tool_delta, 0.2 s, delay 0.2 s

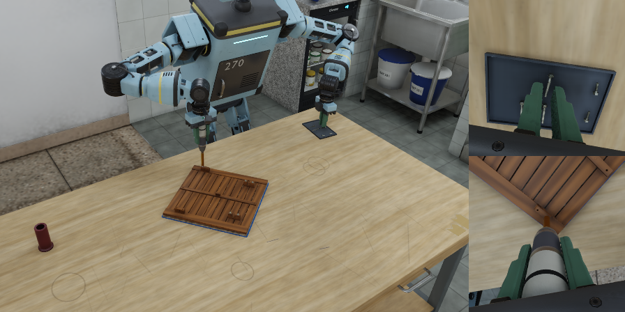R -101 976 1514, 1 100 -1, -82 1 -57, 31. L 442 1113 1884, 0 100 0, 38 0 -93, 12. Base. Camera 1143, 1 57 82, 100 -3 0

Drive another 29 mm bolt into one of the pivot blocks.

R499500502499499500470 L500500500 B500500500
